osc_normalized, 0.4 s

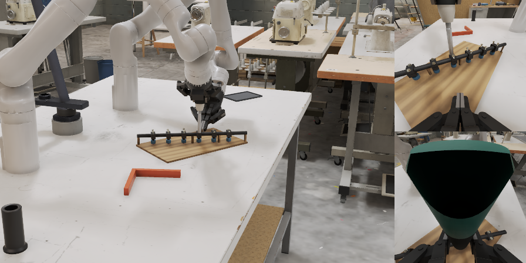R 460 18 921, -20 74 -65, 97 26 0, 30. L 436 138 789, 1 -82 -58, -100 -1 -1, 0. Camera 946 -1486 1326, -30 90 -31, 95 32 1

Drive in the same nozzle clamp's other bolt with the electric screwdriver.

[0.000, 0.003, 0.005, 0.000, 0.000, 0.000, 0.99, 0.000, 0.000, 0.000, 0.000, 0.000, 0.000, 1.00]
